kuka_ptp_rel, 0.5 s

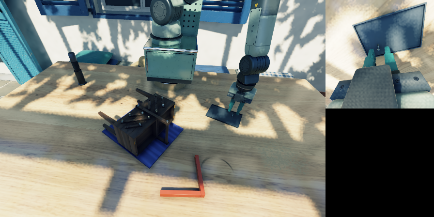R joints -63 55 -11 112 36 16 50, 249 321 35, -1 1 -100, -47 -88 0, 25. Camera 816 61 502, -74 -9 -66, -14 99 1

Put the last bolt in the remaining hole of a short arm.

PTP_REL {A1 -1.06, A2 0.61, A3 -0.53, A4 -0.33, A5 0.40, A6 -0.26, A7 1.23}
